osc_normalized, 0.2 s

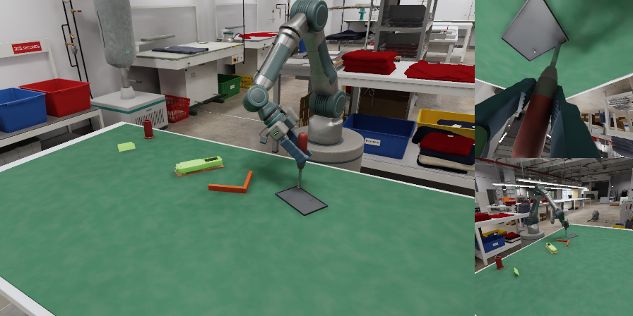R 484 68 125, -11 70 -71, -99 -17 -1, 32. Base. Camera 1448 383 588, -78 -47 -43, -50 86 -2

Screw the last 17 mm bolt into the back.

[-0.001, 0.016, -0.012, 0.000, 0.000, 0.000, 0.55, 0.000, 0.000, 0.000]
